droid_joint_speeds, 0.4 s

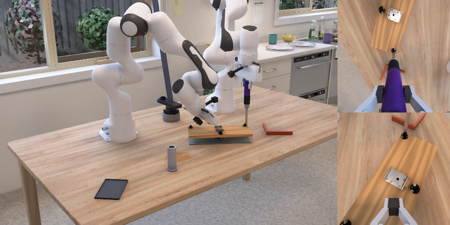R joints -19 22 61 145 109 12 24, 384 -45 103, 6 65 -76, 100 -9 0, 0. L joints 43 -15 -14 145 -4 49 -73, 439 151 266, 0 0 -100, -97 26 0, 30. Camera 1763 -1279 768, -77 55 -31, 59 81 -2

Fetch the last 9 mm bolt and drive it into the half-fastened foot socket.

[0.35, 0.19, -0.33, -0.17, 0.32, -0.05, -0.37, 1.00, -0.02, 0.00, -0.02, 0.00, -0.01, 0.00, -0.03, 1.00]
